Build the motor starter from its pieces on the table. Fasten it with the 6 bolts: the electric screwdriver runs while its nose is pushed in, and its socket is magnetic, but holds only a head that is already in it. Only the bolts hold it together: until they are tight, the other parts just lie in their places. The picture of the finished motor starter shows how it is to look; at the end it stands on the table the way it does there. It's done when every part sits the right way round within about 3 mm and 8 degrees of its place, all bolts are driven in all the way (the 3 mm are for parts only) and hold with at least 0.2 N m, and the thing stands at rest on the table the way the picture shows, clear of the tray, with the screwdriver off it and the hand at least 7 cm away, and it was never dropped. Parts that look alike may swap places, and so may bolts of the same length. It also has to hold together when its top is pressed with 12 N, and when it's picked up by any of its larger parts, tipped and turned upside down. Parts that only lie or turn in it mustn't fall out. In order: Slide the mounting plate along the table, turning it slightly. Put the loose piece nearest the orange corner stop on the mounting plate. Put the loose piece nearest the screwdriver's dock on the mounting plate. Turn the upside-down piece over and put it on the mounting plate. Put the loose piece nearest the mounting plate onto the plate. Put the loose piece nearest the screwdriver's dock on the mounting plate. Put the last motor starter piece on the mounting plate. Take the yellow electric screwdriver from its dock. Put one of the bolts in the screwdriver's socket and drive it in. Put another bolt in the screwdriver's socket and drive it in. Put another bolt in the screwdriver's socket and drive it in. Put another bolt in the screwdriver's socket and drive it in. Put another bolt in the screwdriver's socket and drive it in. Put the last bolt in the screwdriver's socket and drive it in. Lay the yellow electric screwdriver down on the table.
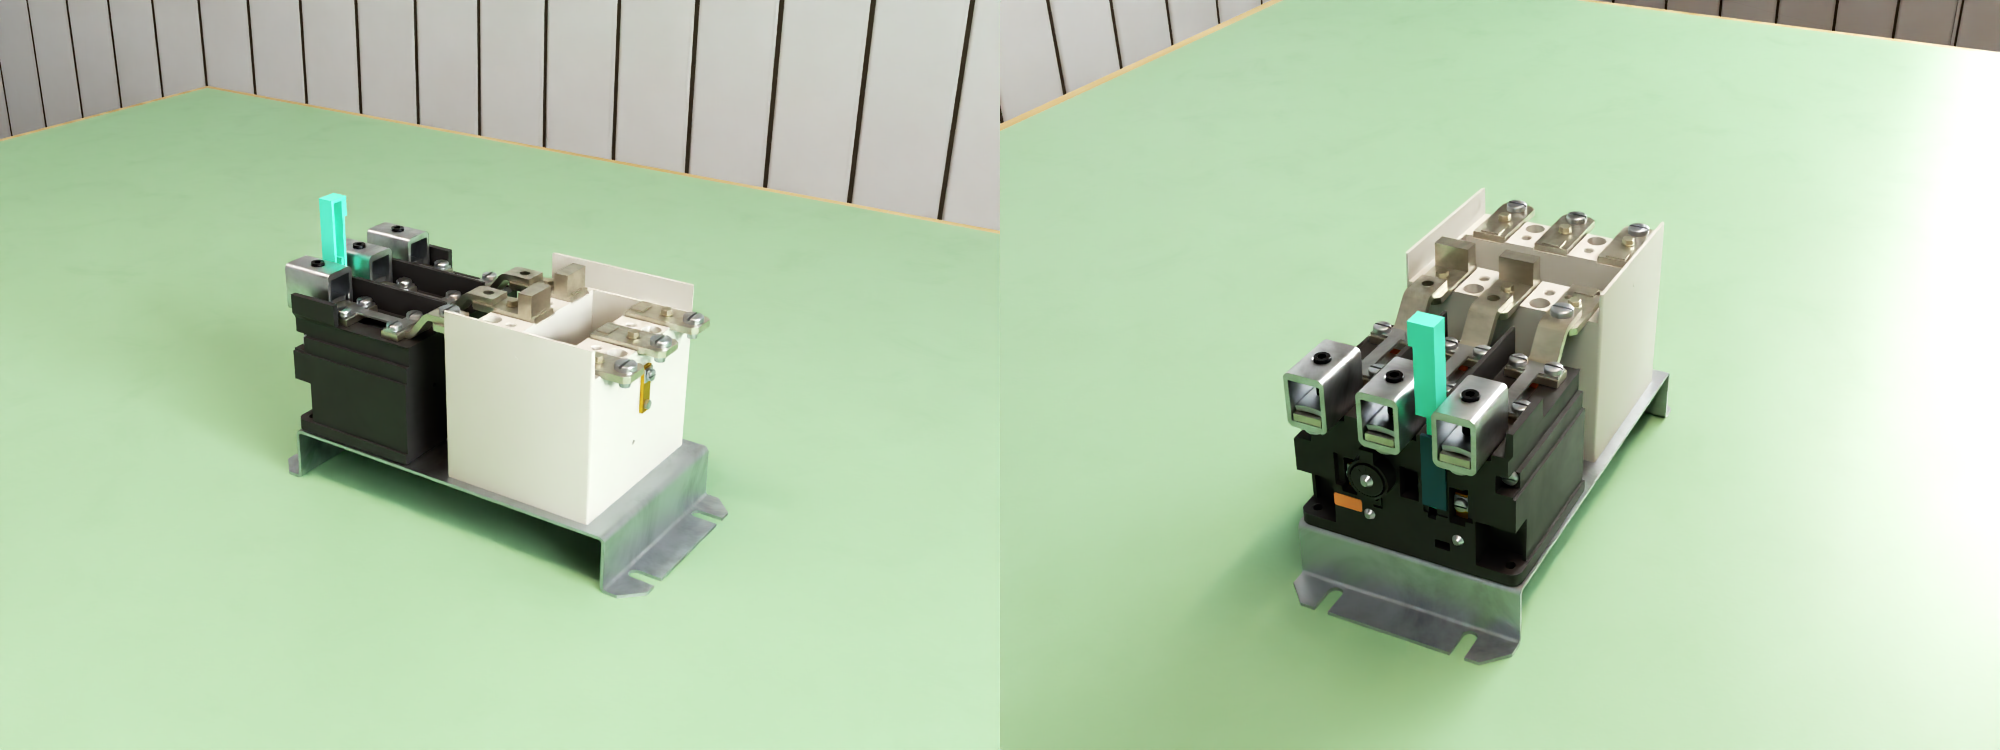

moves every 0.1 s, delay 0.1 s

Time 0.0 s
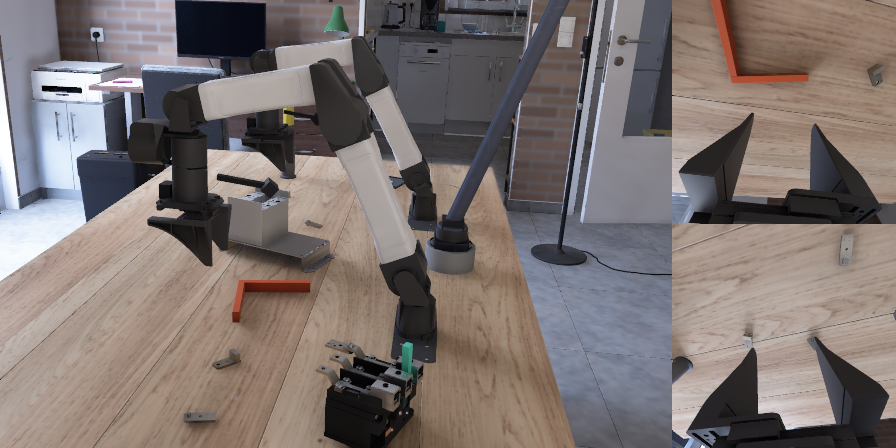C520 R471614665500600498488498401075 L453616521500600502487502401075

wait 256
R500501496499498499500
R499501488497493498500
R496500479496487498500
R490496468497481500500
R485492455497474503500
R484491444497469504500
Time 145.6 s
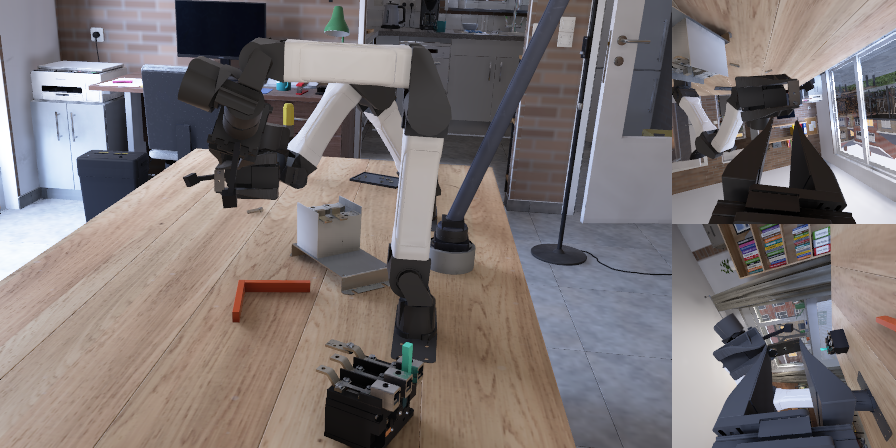C520 R452584548495484402496599484039 L456578540482544588404474493028

R491488489509509452500
R496492495509510450500
R500494501510511449500
R505492507510512449500
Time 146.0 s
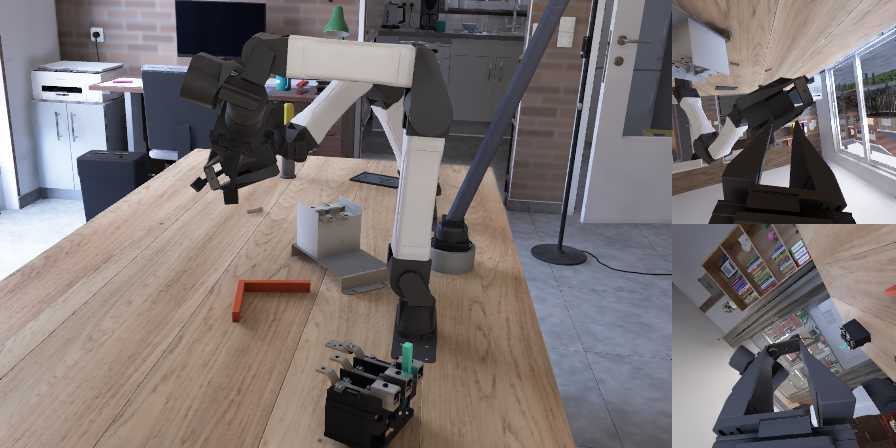C520 R449581544485495401534594490039 L457577539482543588404473493028

R512490512510513450500 L503488499502500503500
R519486518509515450500
R525484523509516451500
R531485527509518452500
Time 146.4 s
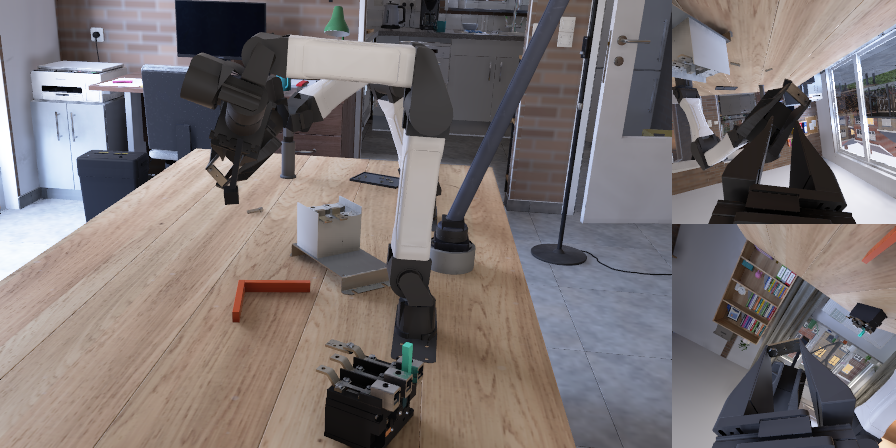C520 R451580546477511403569572492039 L457577539482543588404473493028

R536486531510519453500
R541491534511520453500
R546496536513521454500
R548501539514522455500
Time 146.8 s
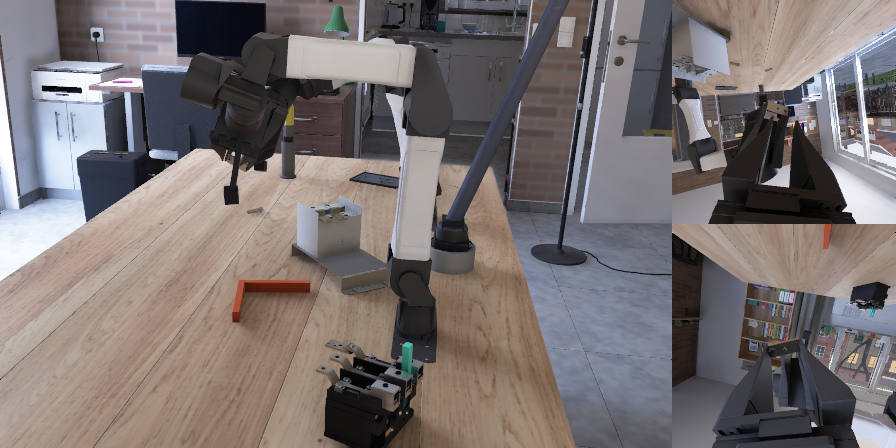C520 R459577552472528408590540485039 L457576539481543588404473493028

R550506543516523456500
R551511546518524457500
R551516547521525459500
R550534546526526458500
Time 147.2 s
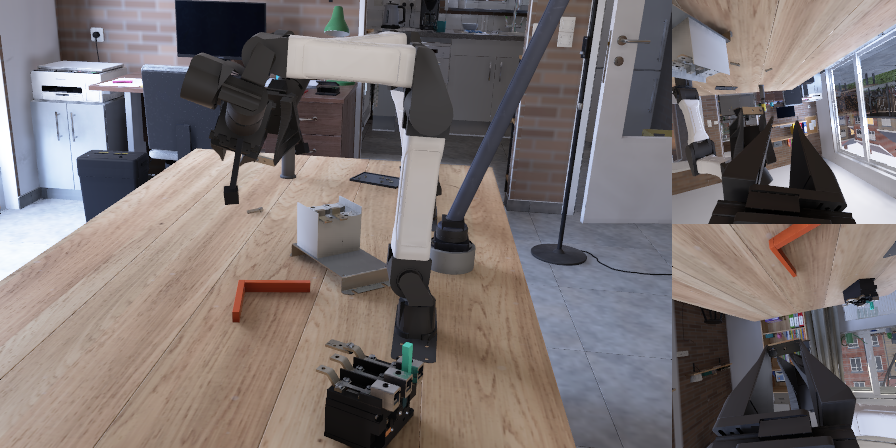C520 R471581562473553420595503469039 L457576539481543588404473493028

R549552544531526458500
R549556545533526459500
R548555547535526462500
R546549549536526465500
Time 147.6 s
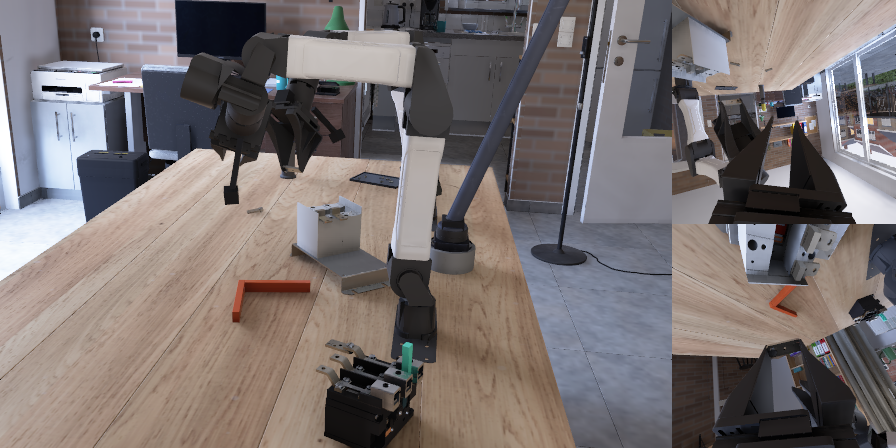C520 R482590570480575437586482452039 L457576539481543588404473493028

R545538550536525469500
R539528543533523475500
R532523535529520481500
R526517527521515488500
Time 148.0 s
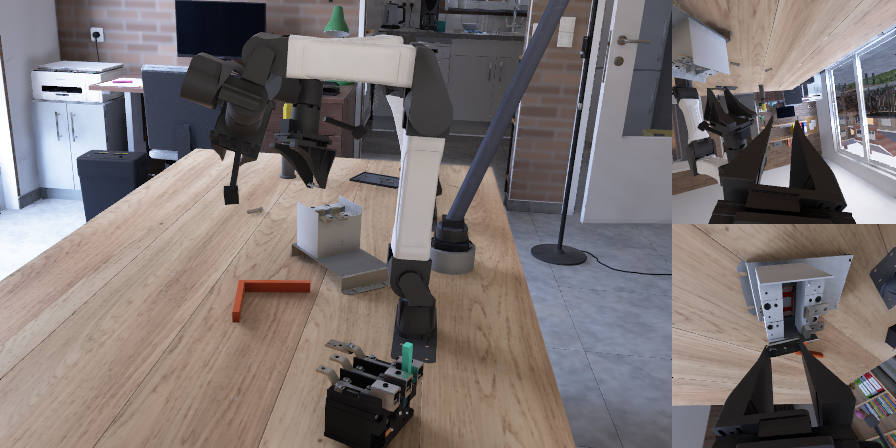C520 R493601581494593463568477431039 L457576539481543588404473493028

R522510522513510495500
R517509517
R515511516506504499500
R509506510
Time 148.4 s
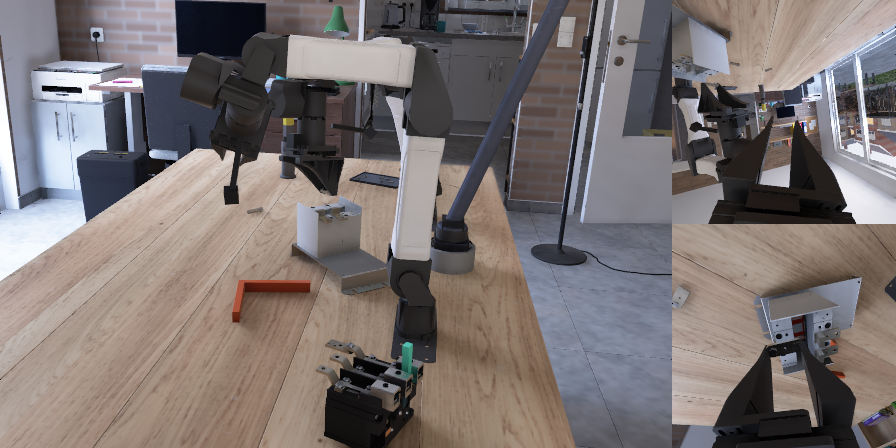C520 R500606587501597477560481422039 L457576539481543588404473493028

R503501504500502503500
hold
L503489500
R497499498499501502500 L501495500501500501500
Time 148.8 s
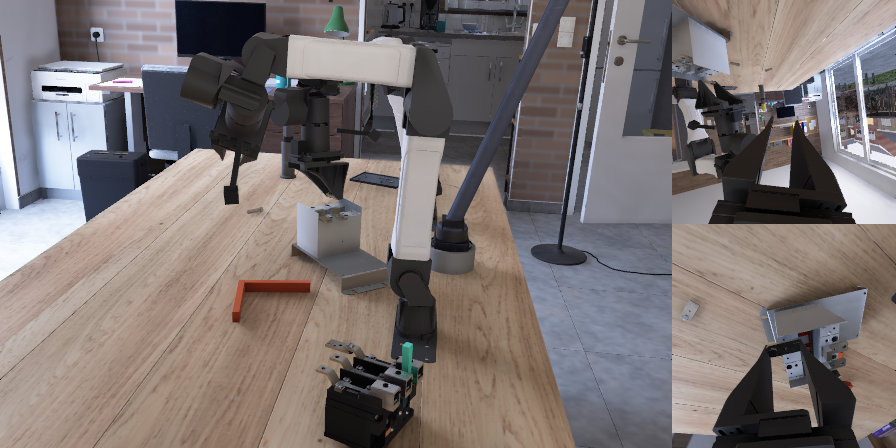C520 R501609589503598480558482421039 L457577539482543588404473493028

R498502499500500500500 L499501500500500500500
R498503499 L498503500
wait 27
R498502499501500500500
R497509498502501500500
R496519497505501500500
R496523497505502500500
R497523498
R498519498504502500500
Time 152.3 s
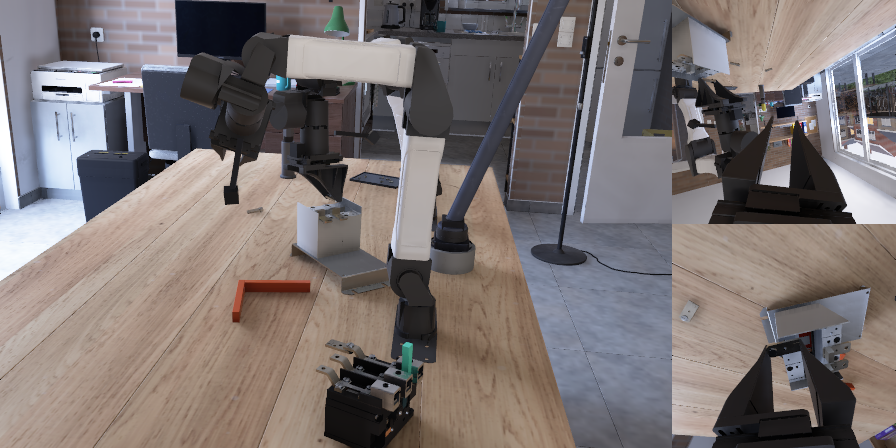C520 R501611589504598481558483420039 L457577539482543588404473493028

R499515499503501500500
hold
R499511498
R500505499501500500500
R501497499499500501500
R501494499498500501500
R501493499
hold
hold
hold
R501494499
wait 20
R503494500
R508493501498498498500
R510493501498497496500
R505494500498498498500
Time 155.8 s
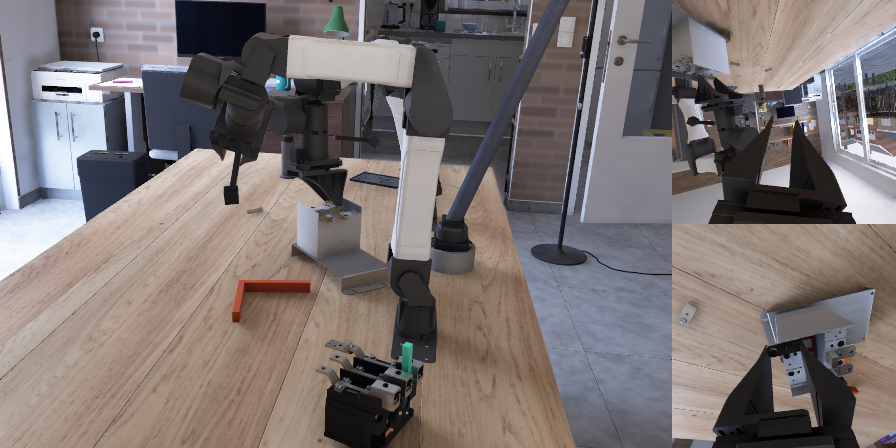C520 R502612589504598482557482420039 L457577539482543588404473493028

R501495499499499500500
R499495499499500501500
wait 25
R503494500499499499500
R509493502499497497500
hold
R503494500499499499500
R500494499499500501500
R499494498
R499494498
hold
hold
hold
hold
hold
hold
hold
hold
hold
hold
hold
hold
hold
hold
hold
hold
hold
hold
hold
hold
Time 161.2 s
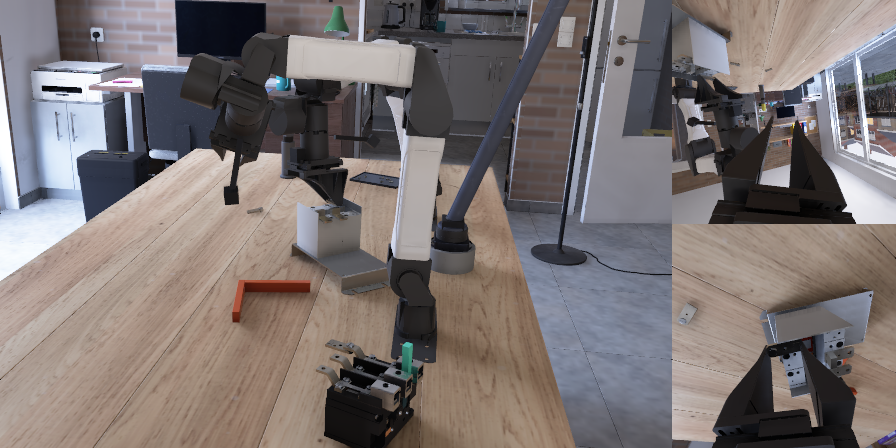C520 R502612589505598482558482421039 L457577539482543588404473493028

hold
hold
hold
hold
hold
R500500498500500500500
R500508499502500498500
R499513499504500497500
R498516500505500497500
R498516501
R498514501
R498509500503500499500
R499501500501500501500
R499498500500500501500
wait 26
R499496500499500502500
R500492499498500502500
R500490499498500503515
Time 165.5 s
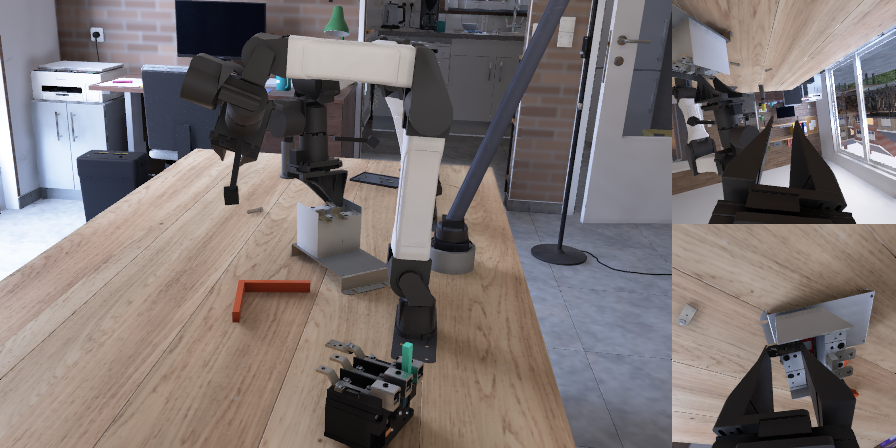C520 R502613589506598483558482420039 L457577539482543588404473493028

R500490499498500503514
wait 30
L498502500500500500500
hold
hold
hold
hold
hold
hold
hold
hold
hold
hold
hold
hold
hold
hold
hold
hold
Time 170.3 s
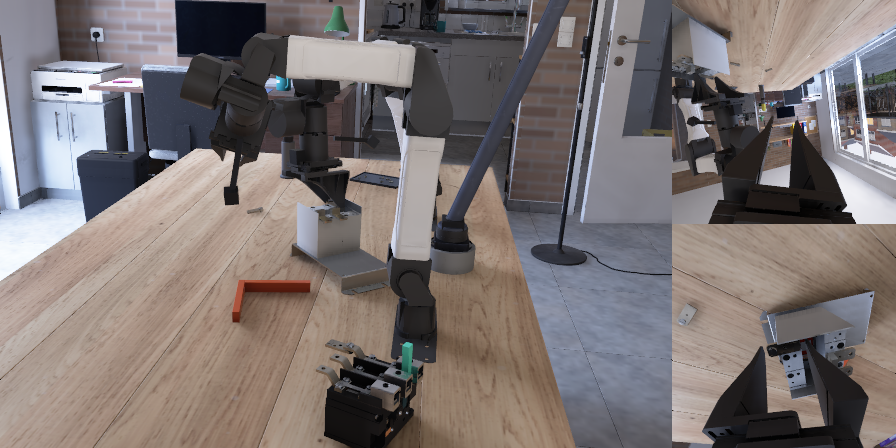C520 R502612589506598482558482421053 L457577539482543588404473493028

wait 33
R500490500
R500484499496500504500
R501477499494500506500
R501475499
R501476500494500506500
R502480501
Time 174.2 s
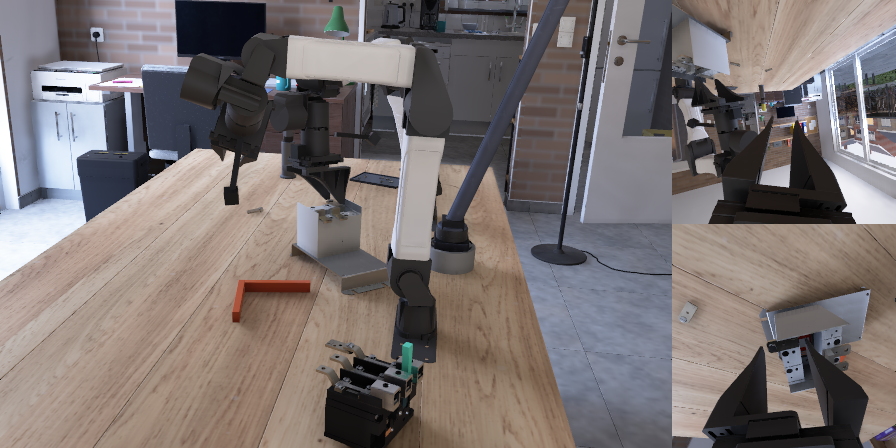C520 R502609589503598479559482421053 L457577539482543588404473493028

R503483502
R502480503497501503500
R499475505497504503500
R491476513498510504500
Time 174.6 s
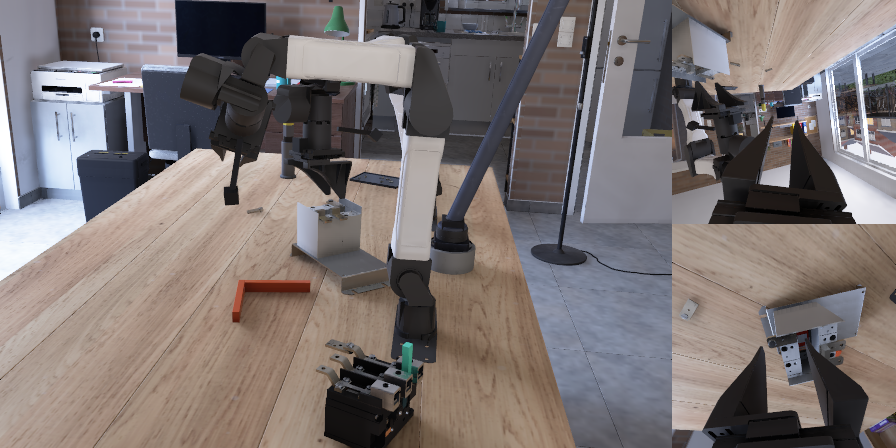C520 R502607589501598478559482421053 L457577539482543588404473493028

R482482523500518505503
R468491535500527506500
R457501545500535507492
R456514553502539506500
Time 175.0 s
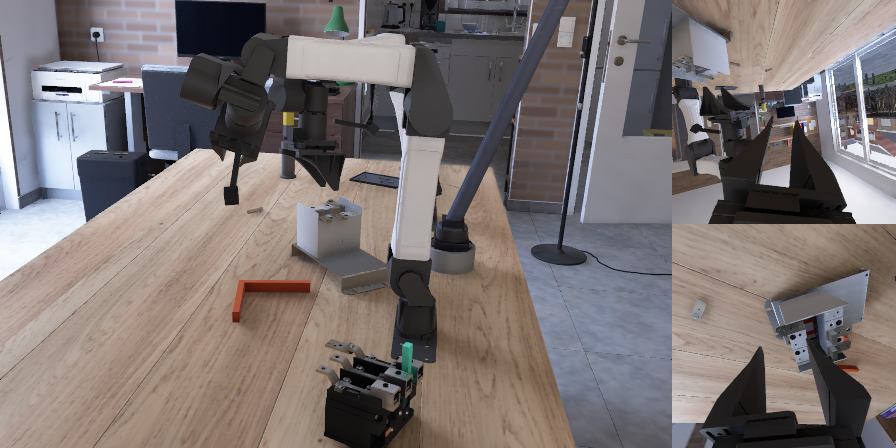C520 R497604594496597477547482414056 L457577539482543588404473493028

R458523557503541505493
R464527558504541504500
R470528559504540503497
R477528558504538503500
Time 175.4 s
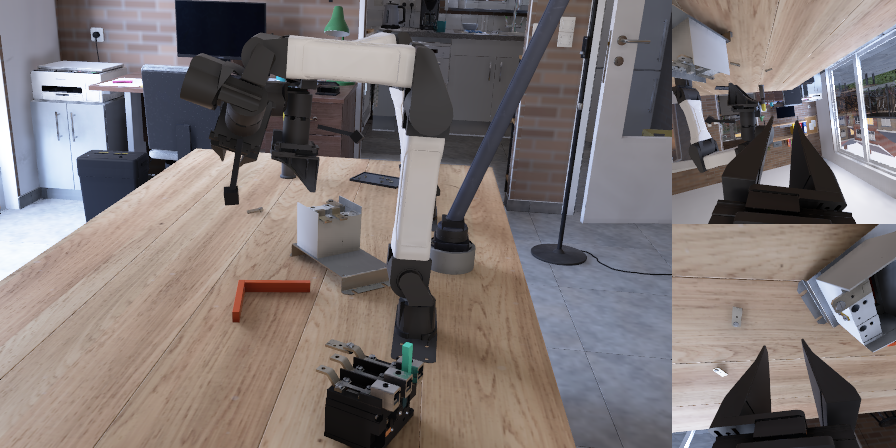C520 R487613614491599486507487401042 L457577539482543588404473493028

R483530555504536502497
R491541547505530498500
R496551537506523494500
R499549524505515494500
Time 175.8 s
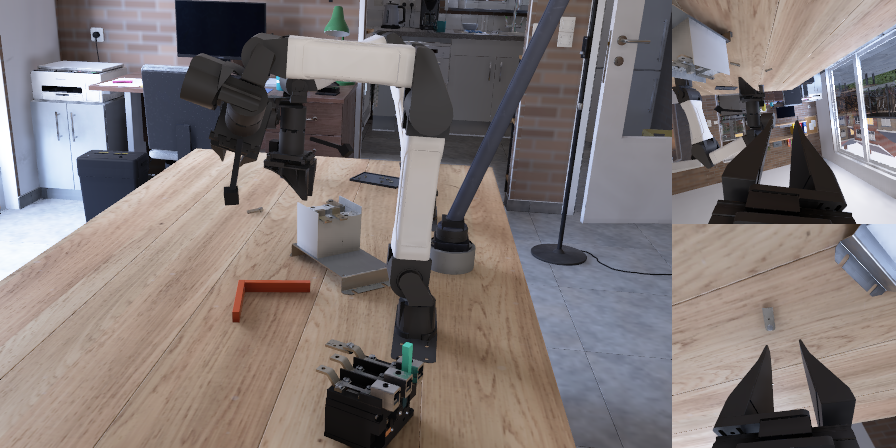C520 R486622628492599493480491402039 L457577539482543588404473493028

R498542513504509495500
R498533507504505497500
R496521504
hold
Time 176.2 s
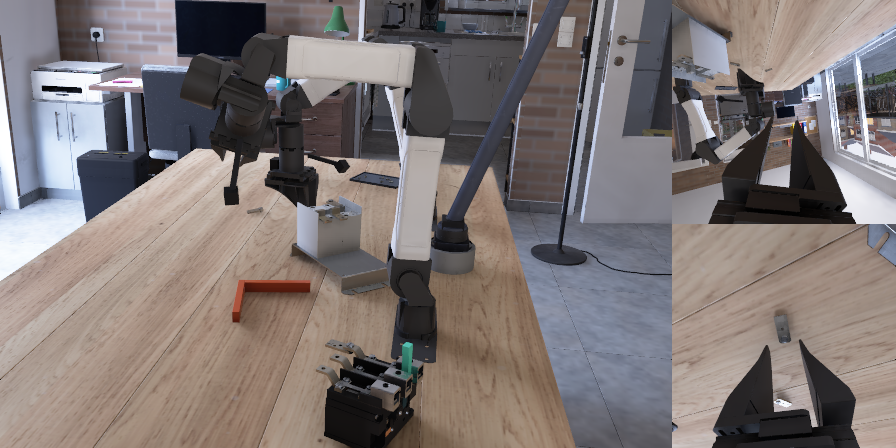C520 R487633632499600496471496404039 L457577539482543588404473493028

R496510503502502501500
R497504502501501501500
R498498500499500502500
R498496499
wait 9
R498497500499500502503
R497503500499500501500
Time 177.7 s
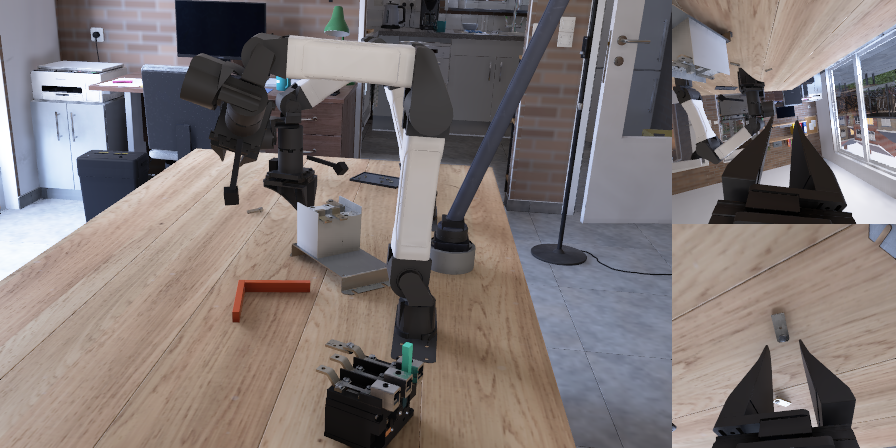C520 R486633632497600496471495404039 L457577539482543588404473493028

R497513500499499500493
R497519499498499499500
R499523498497499498500
R501525499
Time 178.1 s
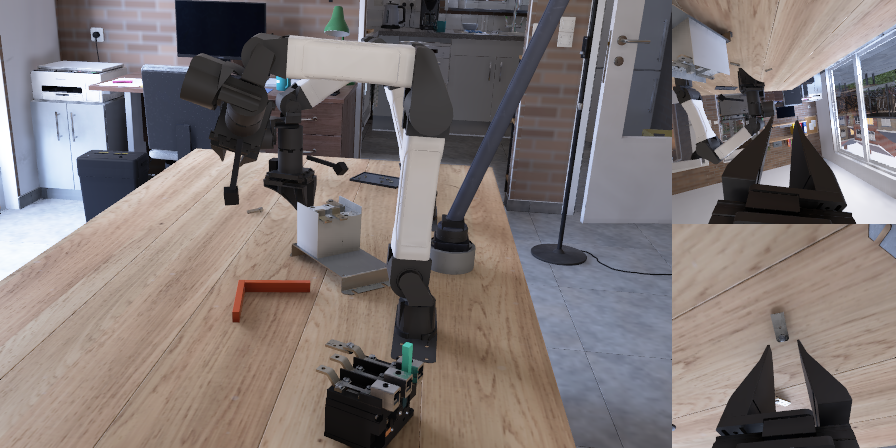C520 R485634632497600495471495404035 L457577539482543588404473493028

R503523500
R502518500
R500514500498499499500
R499512499
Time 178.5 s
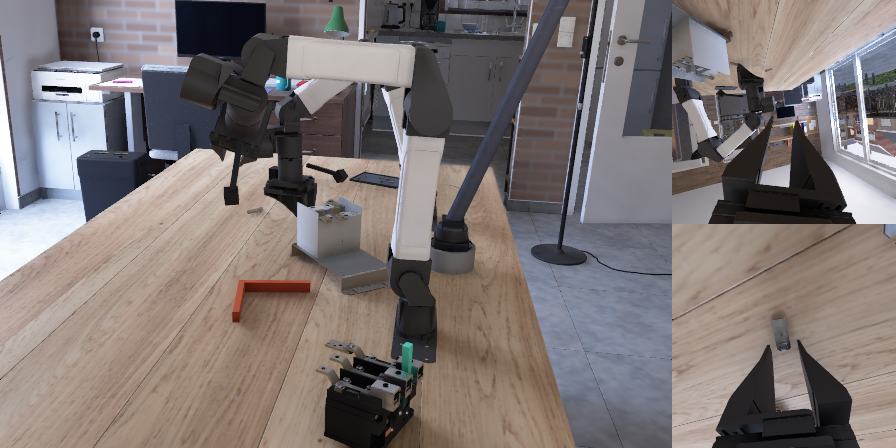C520 R487638632499600495471495404035 L457577539482543588404473493028

hold
R498505499499500500500
R496497499499500502500
R495494499500500503500
